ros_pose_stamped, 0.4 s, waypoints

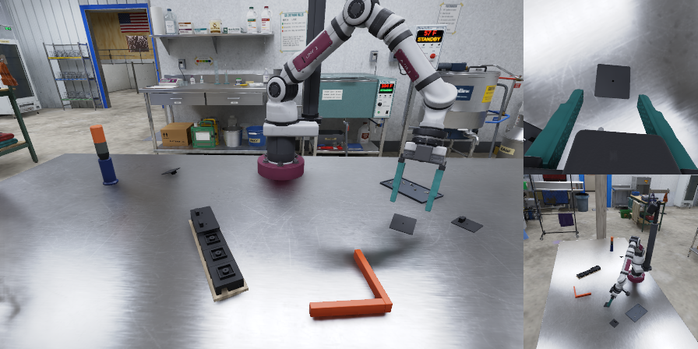R 320 312 821, 27 -17 -95, -53 -85 1, 64. Camera 896 -5 1137, -91 -7 -40, -7 100 -1
pose: {position: {x: 0.3199, y: 0.3124, z: 0.8205}, orientation: {x: 0.949, y: -0.271, z: 0.153, w: 0.048}}
gripper: {position: 0.0640}

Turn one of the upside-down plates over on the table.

pose: {position: {x: 0.3098, y: 0.3166, z: 0.7871}, orientation: {x: 0.891, y: -0.249, z: 0.367, w: 0.101}}
